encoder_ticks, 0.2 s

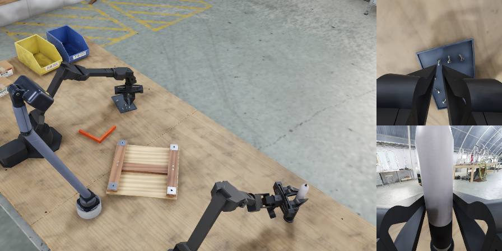R joints -8 23 114 -142 54 -25, 594 -651 160, 79 -61 0, -61 -79 0, 32. L joints 10 36 74 0 70 63, 559 377 30, 0 0 -100, -80 60 0, 9. Camera -453 -778 1339, 59 43 -69, 66 -74 10
1952,2315,3343,427,2662,1768,32,2167,2459,2886,2049,2845,2770,9

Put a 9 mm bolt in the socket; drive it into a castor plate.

1952,2315,3343,427,2662,1768,22,2167,2469,2890,2049,2833,2770,9
